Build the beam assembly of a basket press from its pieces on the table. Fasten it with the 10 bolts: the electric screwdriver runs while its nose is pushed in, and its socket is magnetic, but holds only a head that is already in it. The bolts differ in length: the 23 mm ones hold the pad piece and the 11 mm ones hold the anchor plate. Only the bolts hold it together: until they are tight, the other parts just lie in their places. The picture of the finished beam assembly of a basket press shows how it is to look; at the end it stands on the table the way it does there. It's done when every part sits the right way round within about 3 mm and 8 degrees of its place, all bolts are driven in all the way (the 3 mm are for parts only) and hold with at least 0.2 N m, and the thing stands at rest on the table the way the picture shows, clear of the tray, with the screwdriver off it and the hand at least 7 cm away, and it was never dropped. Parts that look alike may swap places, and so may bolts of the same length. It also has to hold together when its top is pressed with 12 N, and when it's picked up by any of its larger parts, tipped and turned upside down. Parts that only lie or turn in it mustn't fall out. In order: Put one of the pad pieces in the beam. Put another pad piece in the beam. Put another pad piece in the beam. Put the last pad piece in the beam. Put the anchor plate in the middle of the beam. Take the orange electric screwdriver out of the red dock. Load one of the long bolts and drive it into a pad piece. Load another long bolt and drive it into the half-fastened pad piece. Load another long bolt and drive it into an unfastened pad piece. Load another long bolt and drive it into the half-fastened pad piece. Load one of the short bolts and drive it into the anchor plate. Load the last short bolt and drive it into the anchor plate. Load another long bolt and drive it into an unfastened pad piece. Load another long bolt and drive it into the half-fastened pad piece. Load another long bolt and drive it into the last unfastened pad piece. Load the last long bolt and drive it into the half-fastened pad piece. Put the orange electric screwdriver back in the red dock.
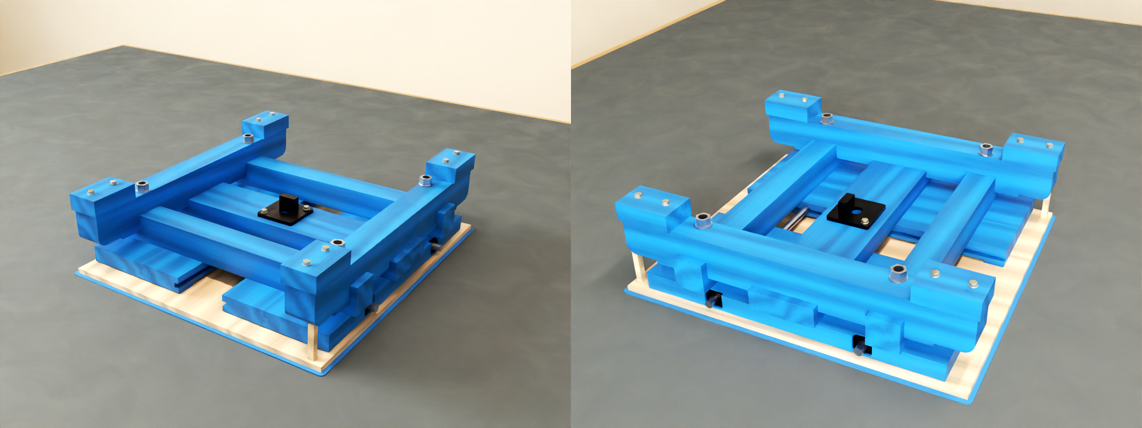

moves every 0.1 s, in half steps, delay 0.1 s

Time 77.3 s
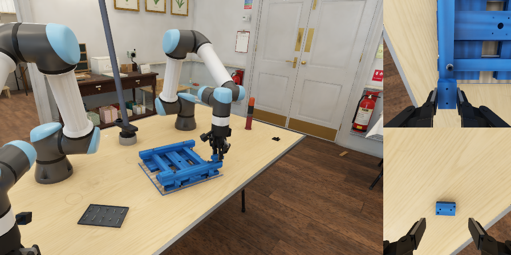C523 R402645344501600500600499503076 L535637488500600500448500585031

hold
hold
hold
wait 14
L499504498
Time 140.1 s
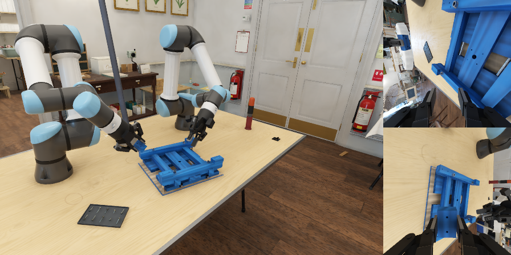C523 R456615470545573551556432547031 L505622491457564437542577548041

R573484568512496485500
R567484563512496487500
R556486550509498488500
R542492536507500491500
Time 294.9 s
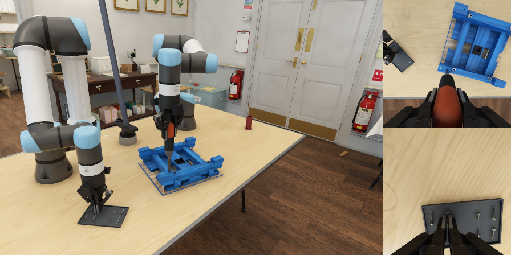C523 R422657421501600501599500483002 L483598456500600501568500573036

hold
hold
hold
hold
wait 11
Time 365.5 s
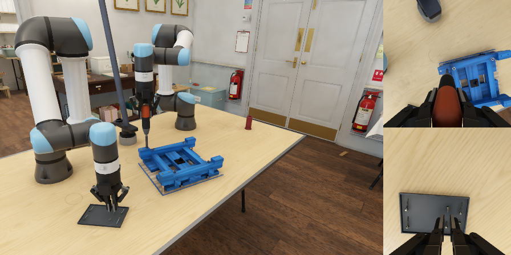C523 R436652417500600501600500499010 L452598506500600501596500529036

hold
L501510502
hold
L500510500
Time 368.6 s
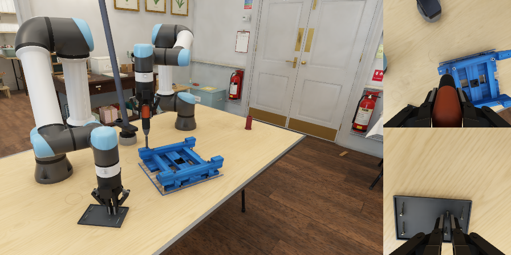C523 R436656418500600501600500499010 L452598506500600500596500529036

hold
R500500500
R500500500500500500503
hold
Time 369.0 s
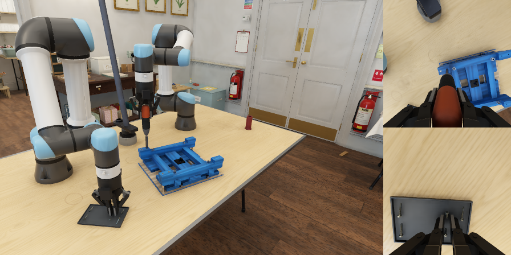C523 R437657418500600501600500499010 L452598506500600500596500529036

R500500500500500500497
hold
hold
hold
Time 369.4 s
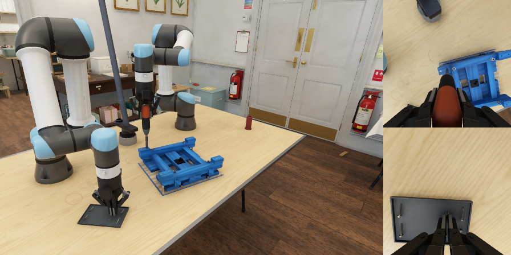C523 R437657418500600501600500499003 L452598506500600500596500529036

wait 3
R499500503
R499500504
hold
R500504500
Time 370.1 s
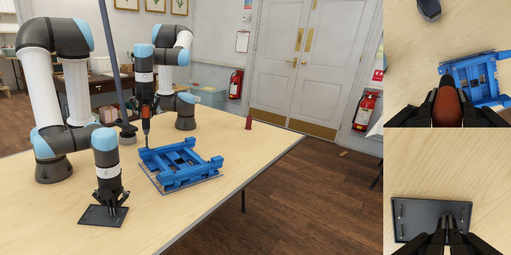C523 R436657418500600501600500499003 L452598506500600500596500529036

hold
hold
hold
hold
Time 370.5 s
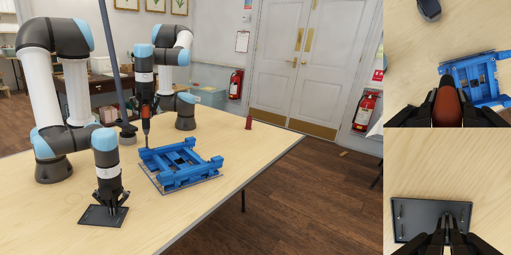C523 R436657418500600501600500499004 L452598506500600500596500529036

hold
hold
hold
hold
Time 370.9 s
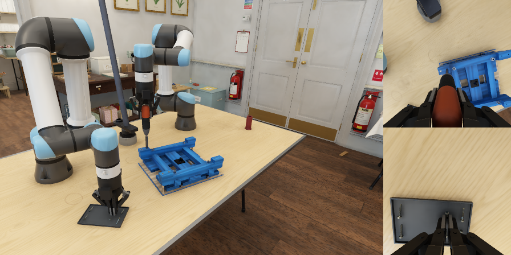C523 R436657418500600501600500499003 L452598506500600500596500529036

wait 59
R500500500
R500498500500500500504
hold
hold
hold
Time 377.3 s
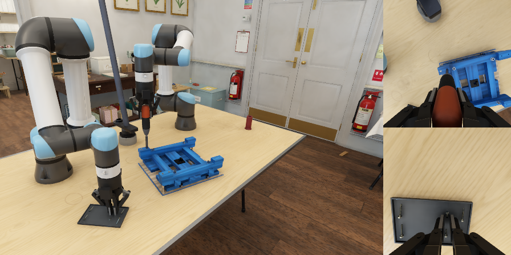C523 R436657418500600501600500499010 L452598506500600500596500529036

hold
R500502500
R500504500
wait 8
R500502500500500500495
R500502500500500500495 L500512500
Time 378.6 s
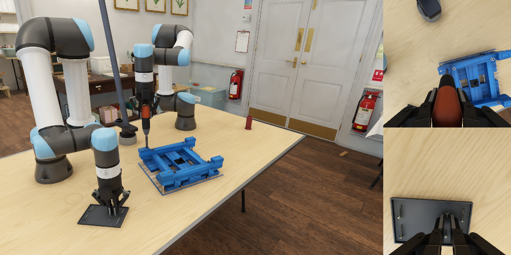C523 R436657418500600501600500499010 L452598506500600500596500529036

R500502500500500500495
hold
hold
hold
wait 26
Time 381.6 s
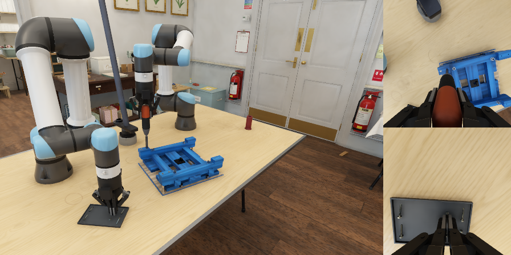C523 R436657418500600501600500499002 L452598506500600500596500529036

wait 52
L503510501
R500498500 L503508501
R501492502502500499500 L502504499
R501480504508502497500 L500494500
R503472508515504495500 L500484500499498498500
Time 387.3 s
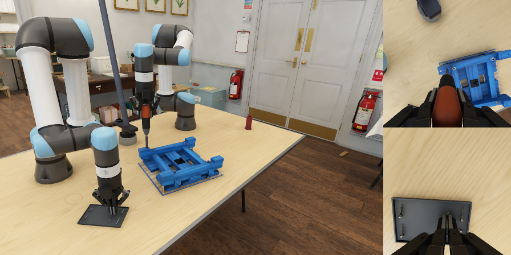C523 R437655419501600503600499498002 L452598506500600501596500529036

R507468514529506492500 L500470494499496498500
R511468524541510490500 L500450481499492498500
R514472533551514488500 L500440464500486500500
R519478542557514486500 L500440447500484500500
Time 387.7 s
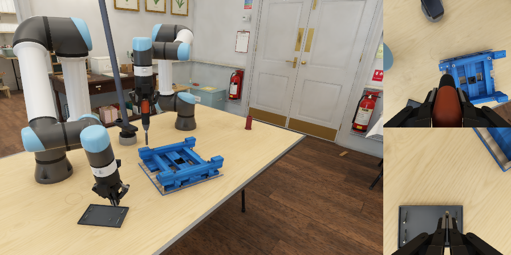C523 R439649424509595530599494490002 L452589502501600500594499535036

R522486545560514485500 L499446430501482502500
R522490545560514483500 L497454420500480500500
R523490547560516483500 L498462411500478500500
R523488547560516485500 L496468406498478501500
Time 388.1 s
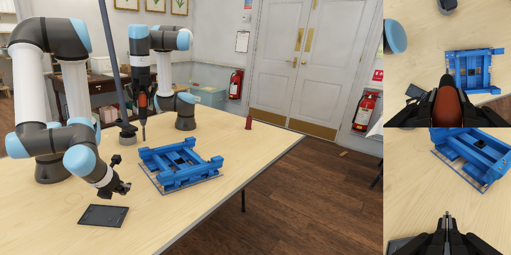C523 R443646434524573564596490475002 L452578485501600500587499549036

R523488547562514484500 L498478403498478501500
R522486543560514483500 L498486405500478500500
R518480540560516483500 L498498403500478500500
R516472534556514484500 L497508408498480501500
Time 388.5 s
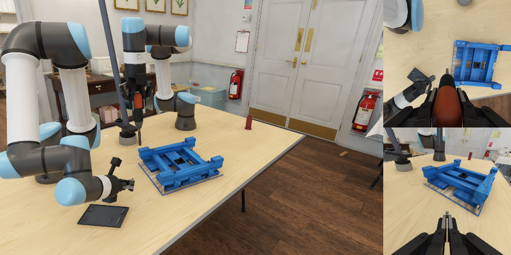C523 R448642443538537585592494461002 L451575464501600501578499563036

R513470525548512487500 L500524422498480501500
R510470516537510491500 L499536437498482501500
R505476509523506494500 L498540458498488501500
R501486504513502495500 L499536479500494500500
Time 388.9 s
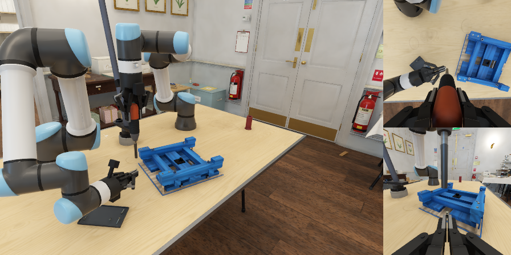C523 R450636447546511588589499453002 L451583450501600500569499572036

R500492500 L499526492500496500500
L501518497
L500504500498500501500
hold
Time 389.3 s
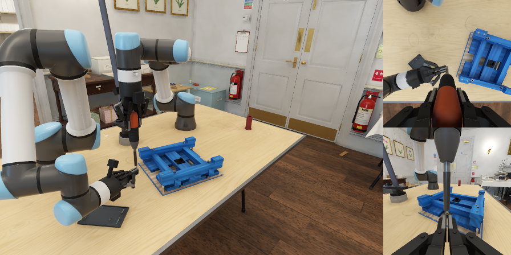C523 R450635447547508588588500453002 L451587449501600500568500573036

hold
hold
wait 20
L503500501
L505500502
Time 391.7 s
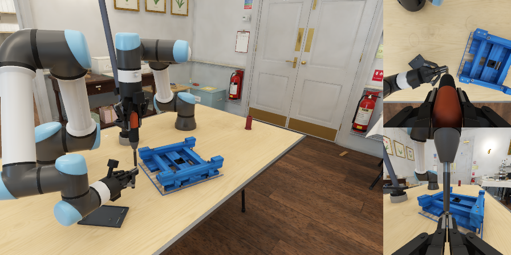C523 R450635447547508588588500453002 L451587449500600500568500573036

L504502501
L502504499
L500508500
L500508500
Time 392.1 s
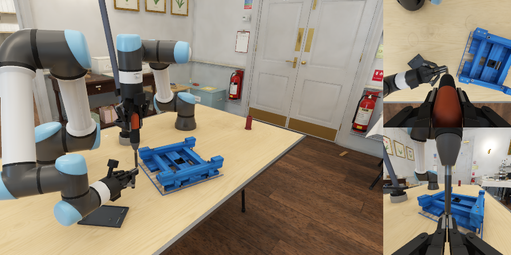C523 R450635447547508588588500453002 L452589449500600500568500573036

L500508500
L500512500
L500512500
L500512500
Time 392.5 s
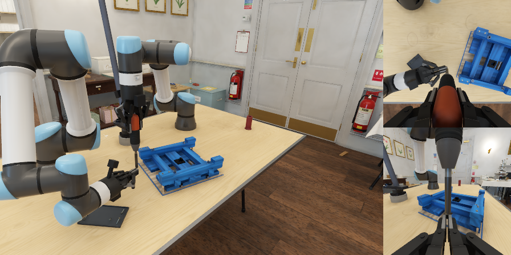C523 R450635447547508588588500453002 L452590449501600500568500573036

L500512500
hold
L500504500
L500500500
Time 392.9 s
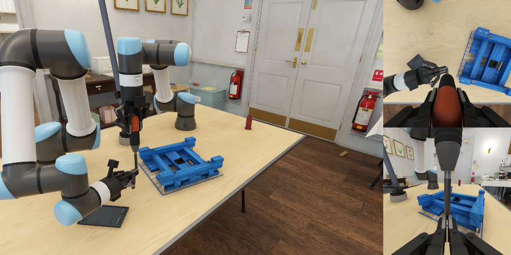C523 R450635447547508588588500453002 L452590449500600500568500573036

L501500502
hold
hold
L500504500
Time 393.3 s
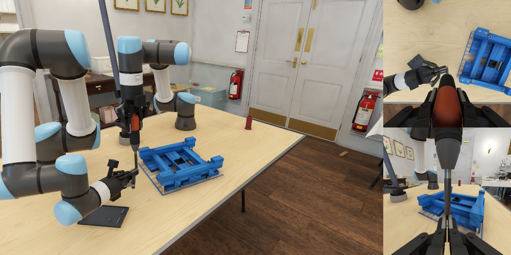C523 R450635447547508588588500453002 L452590449500600500568500573036

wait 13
L500502500
L500496500
L500490500
L500486500
L500484500
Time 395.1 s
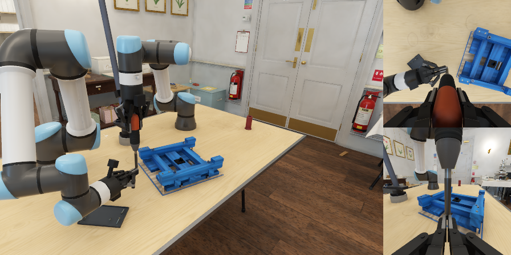C523 R450635447547508588588500453002 L452589449500600500568500573036

L500488500
hold
hold
hold
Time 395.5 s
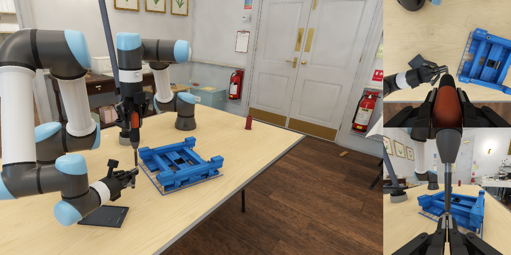C523 R450635447547508588588500453002 L452587449500600500568500573036

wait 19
L501500504
L503500509
L503502508
L501504504
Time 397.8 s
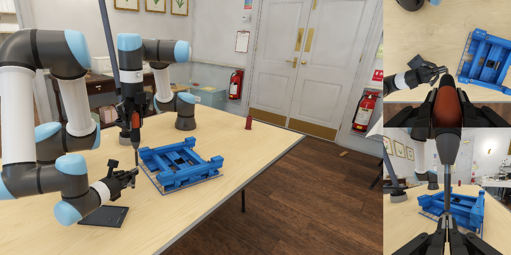C523 R450635447547508588588500453002 L452588450500600500568500573036

L501506502
L500506500
L500506500
L500506500
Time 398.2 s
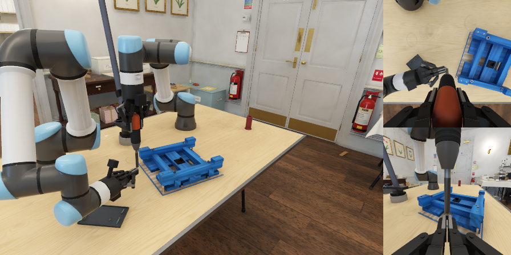C523 R450635447547508588588500453002 L452589451500600500568500573036

L500510500
L500512500
hold
hold
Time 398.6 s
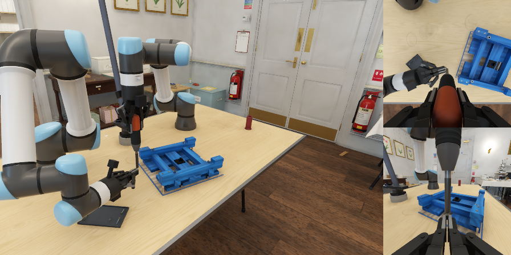C523 R450635447547508588588500453002 L452590450501600499568500573036

L500504500
L500500500
L500500500
L499502503
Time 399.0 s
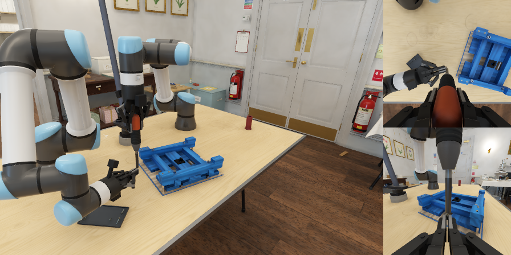C523 R450635447547508588588500453002 L452590450501600499568500573036

hold
hold
R500498500
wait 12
L500500500
L500494500
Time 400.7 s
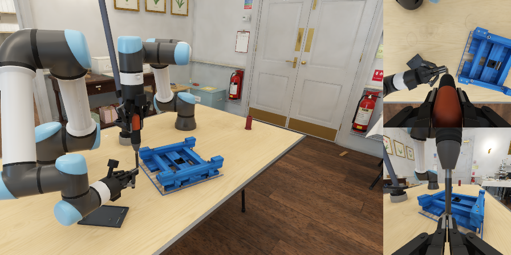C523 R450635447547508588588500453002 L452590450501600499568500573036

L500488500
L500484500
L500486500
L500492500
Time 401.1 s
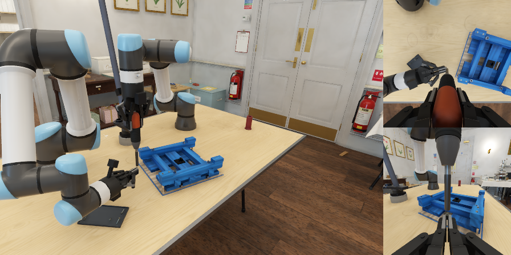C523 R450635447547508588588500453002 L452588450500600500568500573036

hold
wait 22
L499496498
L496496495
L495496493
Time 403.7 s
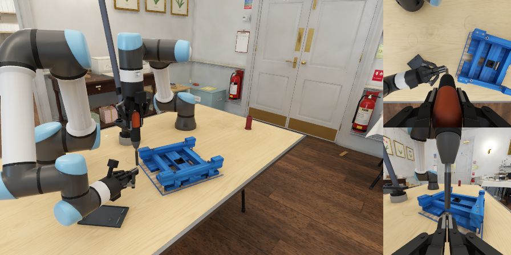C523 R450635447547508588588500453002 L452587450500600500568500573036

L496498495
hold
hold
hold
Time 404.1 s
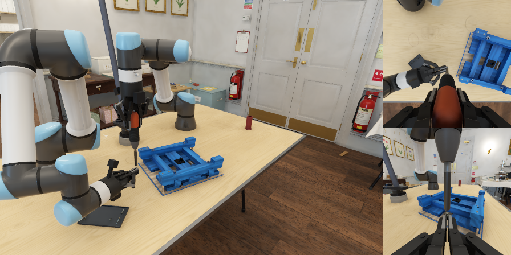C523 R450635447547508588588500453002 L451587449500600500568500573036

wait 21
L503500501
L503502503
L503504501
L500506500
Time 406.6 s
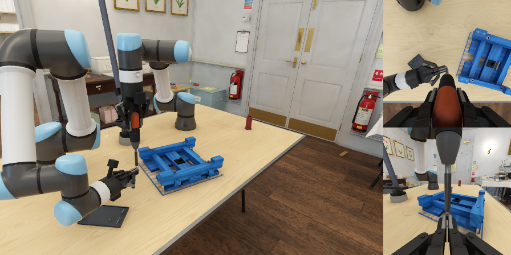C523 R450635447547508588588500453002 L452588450500600500568500573036

L500508500
L500508500
L500506500
L500508500
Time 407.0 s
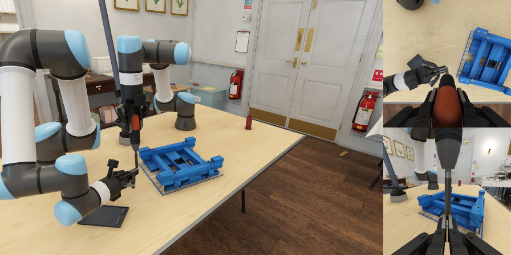C523 R450635447547508588588500453002 L452589450500600500568500573036

L498510501
L498512501
hold
hold
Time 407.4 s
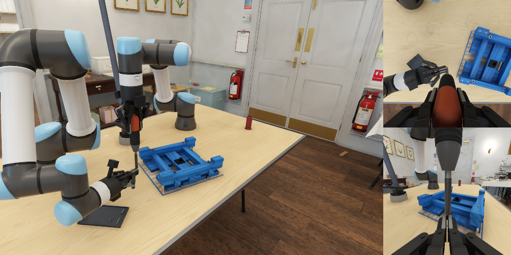C523 R450635447547508588588500453002 L452591450500600500568500573036

L502502499
L502498499
hold
hold
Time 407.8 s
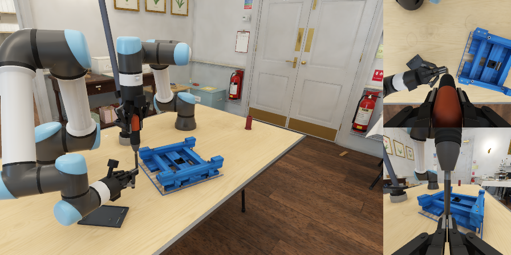C523 R450635447547508588588500453000 L452590450501600501568499573036

hold
hold
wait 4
L499496498
L499490498
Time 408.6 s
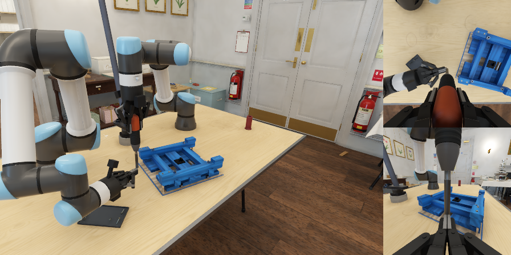C523 R450635447547508588588500453000 L452590450501600501568499573036

L499480498
L499468498
L499464498
R500500500 L500498500500500500500
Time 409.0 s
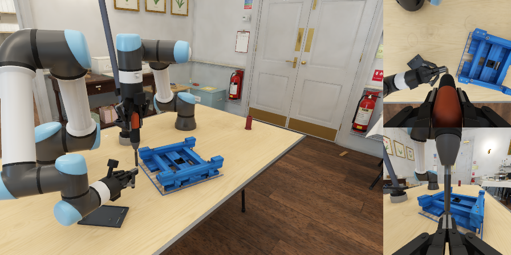C523 R450635447547508588588500453000 L452586449501600500568499573036

hold
hold
hold
hold
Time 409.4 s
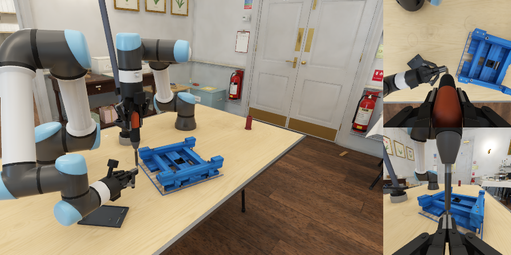C523 R450635447547508588588500453000 L452587449501600500568499573036

hold
hold
hold
hold
